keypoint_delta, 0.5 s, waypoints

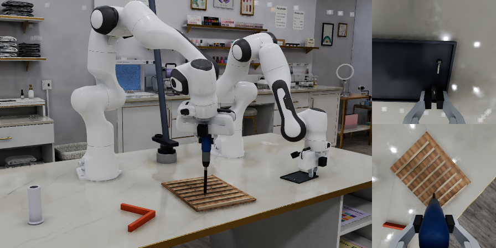R 75 283 1295, 9 94 34, 96 0 -28, 34. L 559 493 1596, 0 100 0, 74 0 67, 7. Camera 509, 0 17 98, 100 -1 0

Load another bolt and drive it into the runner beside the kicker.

R500504500533501490468500509 L500500500497500497503500503
